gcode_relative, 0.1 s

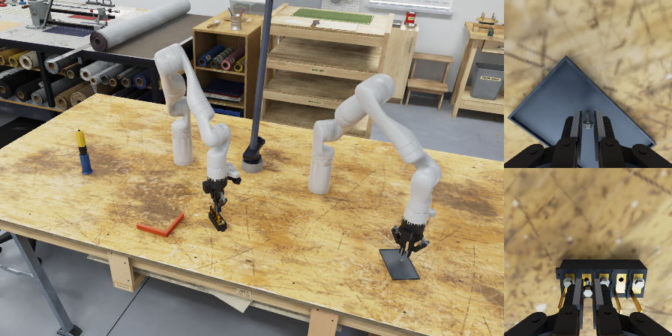R 424 -4 70, 0 0 -100, 70 72 0, 8. L 409 701 49, 0 0 -100, 39 92 0, 11. Camera 1671 512 1078, -81 -25 -53, -31 95 3

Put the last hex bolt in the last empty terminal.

T1 G91 G1 X0.0 Y0.0 Z0.0 A0.0 B0.0 C0.0 S0.3
T2 G91 G1 X0.9 Y0.4 Z-2.0 A0.0 B0.0 C0.5 S11.2
